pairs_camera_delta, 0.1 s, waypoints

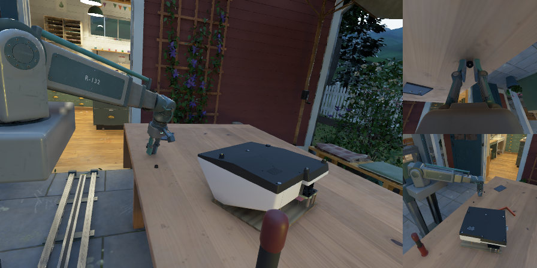R -224 75 1070, -32 85 43, -64 14 -76, 15. Base. Camera 1163, 10 -96 -26

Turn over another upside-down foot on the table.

position x=+1 y=+4 z=-1 rotation rx=+6.6 ry=-1.4 rz=+7.4 grip=-6 | base forward=+0 left=+0 turn_left=+0.0
